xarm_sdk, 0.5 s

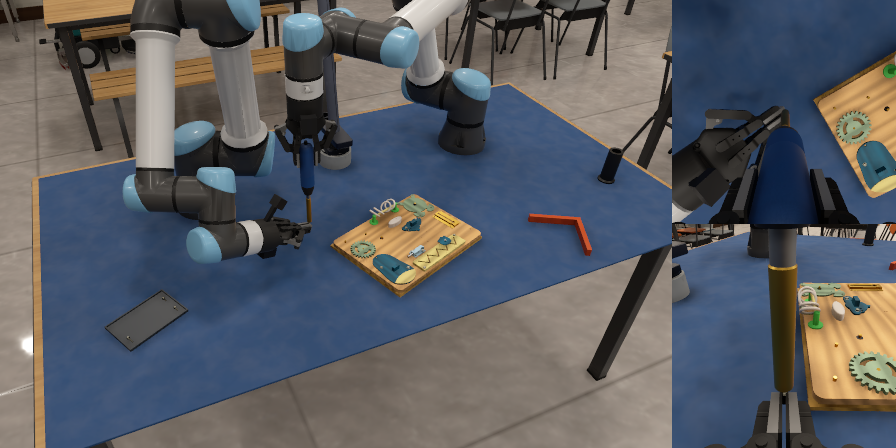R 363 -242 83, -32 88 -35, 94 34 0, 2. L 356 -222 277, 0 0 -100, 21 98 0, 32. Camera 1337 -579 925, -71 31 -63, 40 92 1
right.set_servo_cartesian([363.4, -242.2, 82.8, 179.8, -69.2, 110.2])
right.set_gripper_position(20)
left.set_servo_cartesian([356.0, -221.5, 276.8, 179.9, -0.1, 168.1])
left.set_gripper_position(320)

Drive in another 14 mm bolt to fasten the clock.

right.set_servo_cartesian([363.3, -242.2, 82.9, 179.8, -69.3, 110.2])
right.set_gripper_position(0)
left.set_servo_cartesian([356.2, -221.2, 274.9, 179.9, -0.2, 170.0])
left.set_gripper_position(0)
